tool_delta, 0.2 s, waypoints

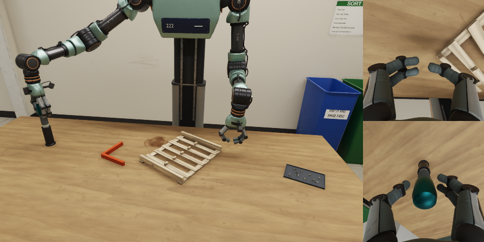R -649 437 993, 0 100 0, 82 0 -58, 55, tips 0 -37 145, 12 36 147, -12 36 147. L 238 547 930, -5 99 9, -100 -6 1, 16, tips 0 17 130, 12 -16 131, -12 -16 130. Base. Camera 605, 0 43 90, 100 -1 0

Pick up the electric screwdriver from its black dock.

R500500524500500500491t500505500i500495500m500495500 L500500500500500500501t500500500i500500500m500500500 B500500500
